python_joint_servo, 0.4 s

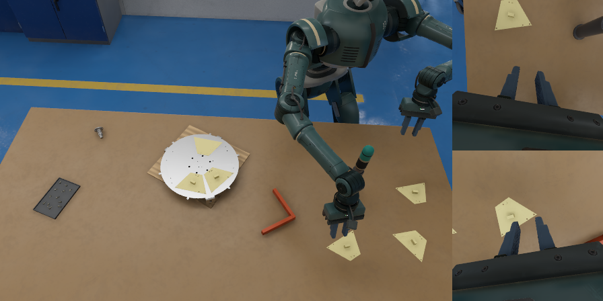R joints 87 41 -93 50 -95 71 24, 647 -407 100, 26 -7 -96, -23 -97 1, 28. L joints 92 21 -84 104 -99 86 49, 450 0 182, 22 -14 -96, -55 -84 0, 29. Torso joints 325. Base. Camera 955 -930 1173, -55 25 -80, 41 91 0
right.servo_j([1.520, 0.722, -1.622, 0.875, -1.656, 1.241, 0.410])
right.gripper.move(0.028)
left.servo_j([1.600, 0.370, -1.470, 1.808, -1.719, 1.499, 0.857])
left.gripper.move(0.029)
torso.move(0.325)
base.move(0.000, 0.000, 0.000)

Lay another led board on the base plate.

right.servo_j([1.519, 0.722, -1.621, 0.872, -1.655, 1.239, 0.407])
left.servo_j([1.600, 0.367, -1.471, 1.806, -1.719, 1.500, 0.858])
base.move(0.006, 0.017, 0.020)
